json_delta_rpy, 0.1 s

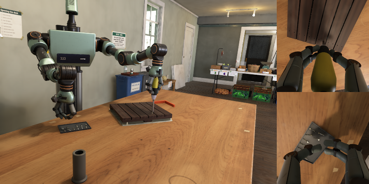R 629 -138 812, -7 -6 -100, -75 -66 9, 4, tips 0 -11 129, 12 10 131, -12 10 131. L 681 345 939, -2 -4 -100, -14 99 -4, 24, tips 0 25 145, 12 -16 146, -12 -18 147. Base. Camera 1608 -264 1168, -86 47 -21, 47 88 5

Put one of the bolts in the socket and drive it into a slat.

{"right": {"grip": 0.04}, "left": {"position": {"x": 0.2, "y": 0.2, "z": -0.8}, "grip": 0.07, "thumb": {"thumb_x": 0.0, "thumb_y": 1.2, "thumb_z": 0.6}, "index": {"index_x": 0.0, "index_y": -1.5, "index_z": 0.8}}}
